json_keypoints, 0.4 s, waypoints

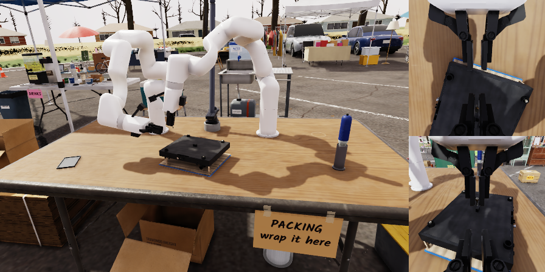R 419 -188 146, 0 98 -21, 100 0 0, 12. L 420 -117 192, 0 -20 -98, -100 0 0, 5. Camera 1441 247 524, -91 -19 -36, -19 98 -5
{"right": {"points": [419.8, -305.0, 170.8, 403.5, -187.7, 145.7, 435.5, -187.7, 145.7]}, "left": {"points": [419.8, -92.2, 309.7, 407.4, -116.6, 192.2, 432.1, -116.5, 192.2]}}

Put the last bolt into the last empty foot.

{"right": {"points": [421.0, -310.9, 170.7, 404.6, -193.6, 145.7, 436.6, -193.5, 145.7]}, "left": {"points": [424.1, -93.4, 307.7, 414.1, -117.7, 190.2, 434.1, -117.7, 190.2]}}
